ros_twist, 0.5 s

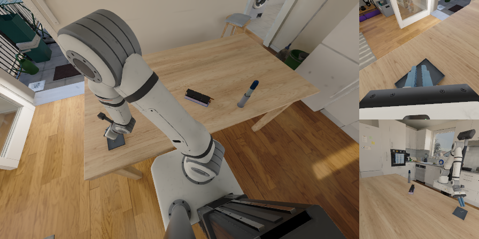R 409 395 846, 43 62 -66, 82 -57 0, 12. Base. Camera -13 126 1472, 48 -18 -86, -35 -94 0

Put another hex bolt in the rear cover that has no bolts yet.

twist: {linear: {x: -0.007, y: 0.033, z: -0.009}, angular: {x: 0.06, y: -0.03, z: 0.06}}
gripper: {position: 0.012}
cmd_vel: {linear: {x: 0.000, y: 0.000}, angular: {z: 0.000}}
